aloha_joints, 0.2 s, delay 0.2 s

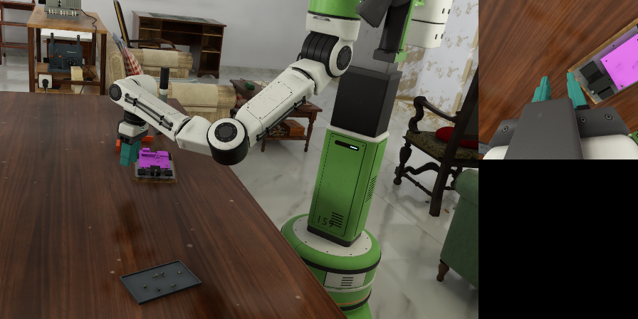R joints 11 51 70 88 -47 -98 -14, 607 -441 81, 4 -10 -99, -95 -30 0, 32. Torso joints 430. Base. Camera 1533 517 629, -79 -49 -36, -56 81 13
[0.191, 0.893, 1.218, 1.537, -0.825, -1.715, -0.238, 0.34, 0.430, 0.000, 0.000, 0.000]

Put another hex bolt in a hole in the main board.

[0.217, 1.039, 1.202, 1.194, -0.937, -1.663, 0.369, 0.34, 0.430, 0.000, 0.000, 0.000]
